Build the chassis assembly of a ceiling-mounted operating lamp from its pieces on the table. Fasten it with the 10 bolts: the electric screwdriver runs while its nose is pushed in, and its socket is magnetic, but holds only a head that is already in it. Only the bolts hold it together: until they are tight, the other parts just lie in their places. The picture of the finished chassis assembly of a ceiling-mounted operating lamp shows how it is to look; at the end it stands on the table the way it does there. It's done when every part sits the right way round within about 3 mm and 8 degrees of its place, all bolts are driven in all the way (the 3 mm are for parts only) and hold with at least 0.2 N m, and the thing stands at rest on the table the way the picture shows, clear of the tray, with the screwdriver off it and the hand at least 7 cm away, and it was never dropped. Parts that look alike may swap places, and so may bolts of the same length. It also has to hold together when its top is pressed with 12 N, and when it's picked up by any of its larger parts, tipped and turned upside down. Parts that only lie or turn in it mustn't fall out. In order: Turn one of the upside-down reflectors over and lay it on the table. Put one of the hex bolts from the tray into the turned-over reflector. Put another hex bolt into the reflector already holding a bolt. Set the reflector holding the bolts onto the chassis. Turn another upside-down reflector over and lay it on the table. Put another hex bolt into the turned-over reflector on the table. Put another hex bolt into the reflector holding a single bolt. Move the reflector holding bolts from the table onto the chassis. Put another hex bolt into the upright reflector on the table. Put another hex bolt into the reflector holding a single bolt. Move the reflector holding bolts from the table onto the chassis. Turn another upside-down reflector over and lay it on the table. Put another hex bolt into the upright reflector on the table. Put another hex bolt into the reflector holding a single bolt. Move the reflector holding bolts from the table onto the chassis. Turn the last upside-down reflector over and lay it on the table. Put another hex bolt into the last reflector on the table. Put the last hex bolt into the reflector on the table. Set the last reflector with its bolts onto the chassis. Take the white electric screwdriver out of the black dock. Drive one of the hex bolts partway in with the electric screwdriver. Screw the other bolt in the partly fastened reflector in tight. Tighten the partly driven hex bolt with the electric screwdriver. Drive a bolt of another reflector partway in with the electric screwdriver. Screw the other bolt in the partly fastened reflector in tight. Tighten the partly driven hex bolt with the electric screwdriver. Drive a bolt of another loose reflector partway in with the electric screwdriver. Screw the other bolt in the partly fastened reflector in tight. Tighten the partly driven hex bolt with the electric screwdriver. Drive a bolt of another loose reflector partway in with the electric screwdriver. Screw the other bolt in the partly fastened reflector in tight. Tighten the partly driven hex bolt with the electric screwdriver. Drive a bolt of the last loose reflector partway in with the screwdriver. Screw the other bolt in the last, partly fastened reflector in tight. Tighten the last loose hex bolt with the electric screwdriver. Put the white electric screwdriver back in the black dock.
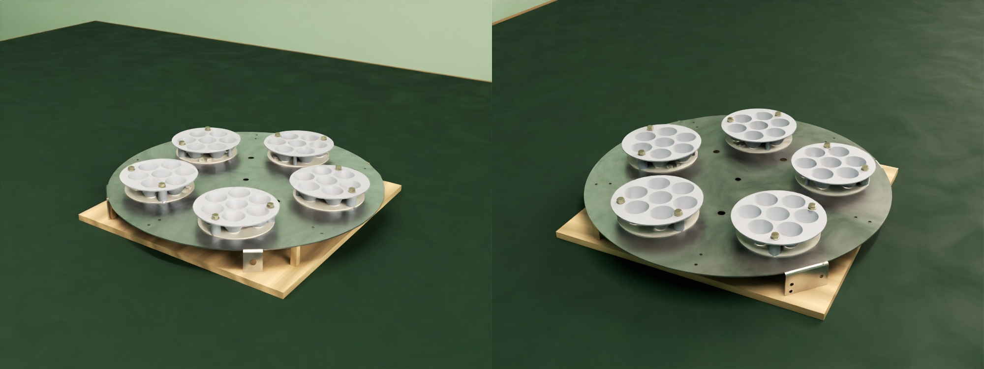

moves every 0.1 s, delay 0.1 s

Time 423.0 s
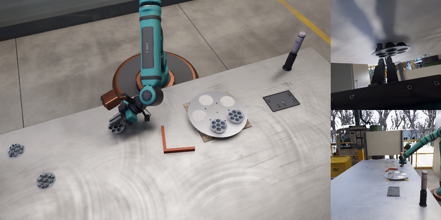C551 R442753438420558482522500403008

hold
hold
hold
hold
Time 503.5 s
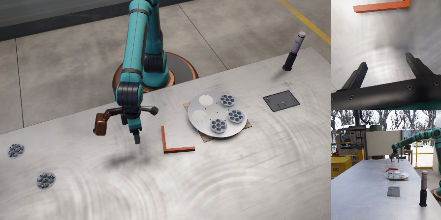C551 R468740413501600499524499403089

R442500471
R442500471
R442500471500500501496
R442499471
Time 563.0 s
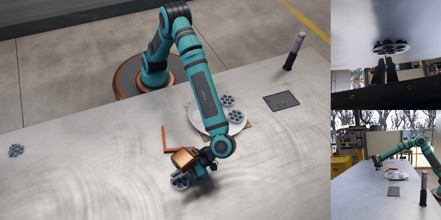C551 R511751371423558473537506407006

R499501501
R499502501
hold
R500500500
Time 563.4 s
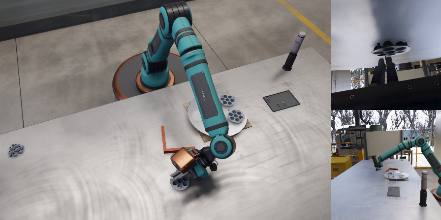C551 R511752371423558473537506407006

hold
hold
hold
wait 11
R499499501500500500514
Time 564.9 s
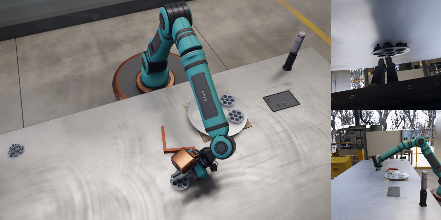C551 R511752371423558473537506407006

R499499501500500500508
hold
R499498501
hold
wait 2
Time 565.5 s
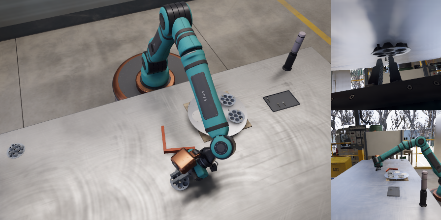C551 R511752371423558473537506407014

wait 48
R499498501
R499493501
R499486501
R502477502500497500500
R506473504501493498500
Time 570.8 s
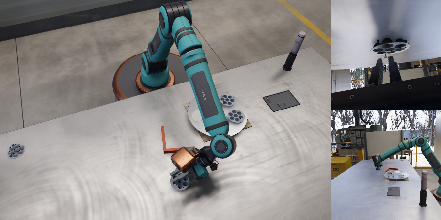C551 R511749371423558472538506408014

R512477508502488497500
R517485511503483495504
R521492513503480495500
R522495514504478494500
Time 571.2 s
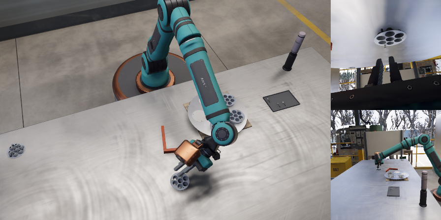C551 R516743374430561463551507415018

R523496514504478494497
R522496514504478494500
R523496514505478495500
R523495515505478495500
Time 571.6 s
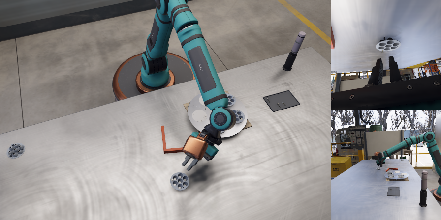C551 R525742379448568448575507434015

R523495515506478495500
R523495516505478495500
R522495516506478496505
R522495516506478496500
